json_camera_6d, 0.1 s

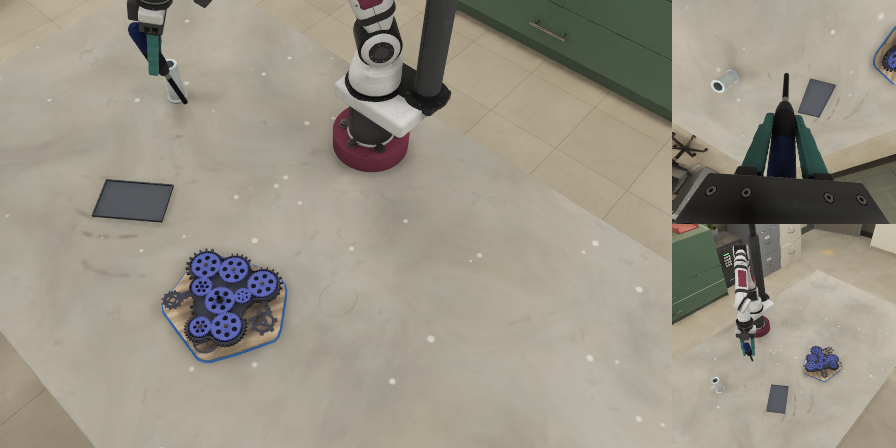R -335 -301 1120, -22 54 81, 4 84 -54, 29. Camera 1024, 0 -57 -82
{"arm": {"position": [-0.335, -0.301, 1.120], "rotation": [0.974, 0.088, 0.208, 0.041, 0.839, -0.543], "gripper": 0.029}}

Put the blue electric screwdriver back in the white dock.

{"arm": {"position": [-0.352, -0.348, 1.156], "rotation": [0.927, 0.365, 0.084, -0.281, 0.826, -0.490], "gripper": 0.020}}
